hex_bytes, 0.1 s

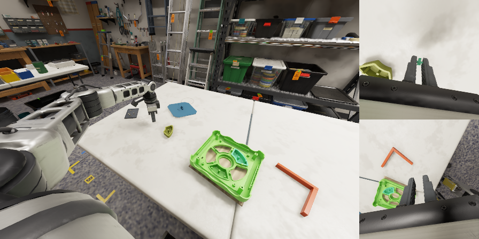R 434 191 67, 0 100 0, 0 0 -100, 17. L -156 437 567, -1 100 2, -30 -2 95, 12. Base. Head 30 38. Camera 486, 0 61 79, 100 0 0

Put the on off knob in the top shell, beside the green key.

800800800800800800D877FD7FB7C58107FF681EAB800800800800800
